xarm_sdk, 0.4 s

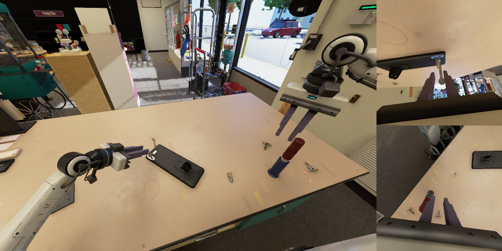R 379 -432 266, 0 2 -100, 84 55 1, 28. L 577 91 104, 55 -59 -59, 73 68 0, 28. Base. Head -14 40. Camera 152 -21 573, 75 -19 -64, -25 -97 0
right.set_servo_cartesian([378.7, -432.2, 266.1, 179.5, -1.0, 123.2])
right.set_gripper_position(183)
left.set_servo_cartesian([577.0, 91.0, 104.2, -179.7, 53.9, 133.1])
left.set_gripper_position(183)
base.move(0.0, 0.0, 0.0)
head.move(-14.3, 39.6)

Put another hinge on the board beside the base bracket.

right.set_servo_cartesian([434.6, -496.1, 271.5, 179.5, 1.4, 125.7])
left.set_servo_cartesian([578.2, 90.6, 105.5, -179.7, 54.0, 133.0])
